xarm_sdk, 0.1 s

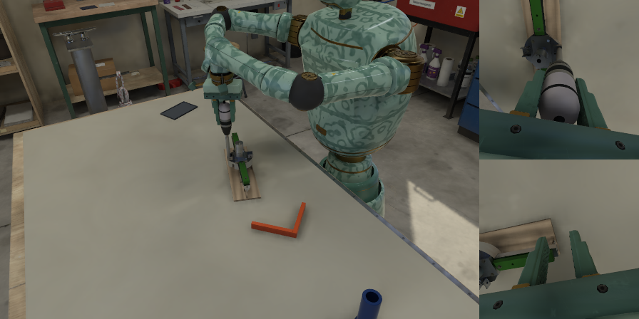R 471 -199 122, 1 3 -100, -32 -95 -3, 27. L 517 -27 223, -1 0 -100, 82 -58 0, 36. Base. Camera 908 929 779, -34 -75 -57, -90 44 -5
right.set_servo_cartesian([471.0, -199.2, 122.0, -178.1, 0.0, -18.5])
right.set_gripper_position(207)
left.set_servo_cartesian([516.8, -27.1, 223.4, -179.9, 0.4, 54.8])
left.set_gripper_position(278)
base.move(0.0, 0.0, 0.0)

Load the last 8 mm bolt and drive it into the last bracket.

right.set_servo_cartesian([470.8, -199.2, 122.1, -178.1, 0.0, -18.5])
left.set_servo_cartesian([516.5, -26.8, 221.8, -179.9, 0.4, 54.8])
left.set_gripper_position(7)
base.move(0.0, 0.1, 0.0)
